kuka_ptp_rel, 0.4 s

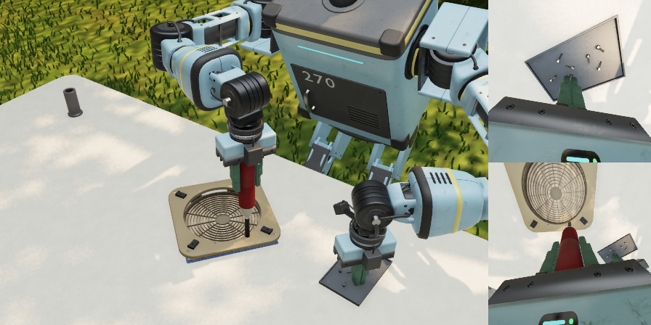R joints 124 10 -88 84 94 -93 14, 514 6 188, 0 -1 -100, -87 49 -1, 36. L joints 95 53 -81 109 73 -85 105, 470 261 16, 0 0 -100, -76 65 0, 2. Torso joints 378. Base. Camera 1142 477 837, -63 -48 -61, -59 81 -2

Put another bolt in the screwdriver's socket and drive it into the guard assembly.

R: PTP_REL {A1 0.44, A2 0.05, A3 0.43, A4 -0.14, A5 0.36, A6 -0.55, A7 -0.13}
R: GRIP(25.6)
L: PTP_REL {A1 0.00, A2 0.03, A3 -0.01, A4 0.09, A5 -0.02, A6 0.00, A7 0.06}
L: GRIP(0.0)
